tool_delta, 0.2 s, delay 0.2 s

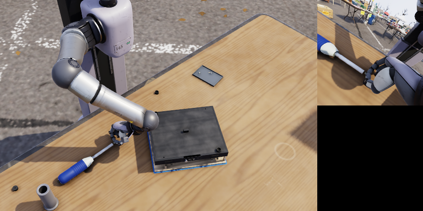R -147 1012 671, -28 93 -25, -67 0 75, 0, tips 15 33 91, 16 43 92, 6 37 56, -8 35 50. Base. Camera 1788, 1 77 64, 100 -1 0

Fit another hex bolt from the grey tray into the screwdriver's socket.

R500500500t501503499i500497498r500500500 B500497500
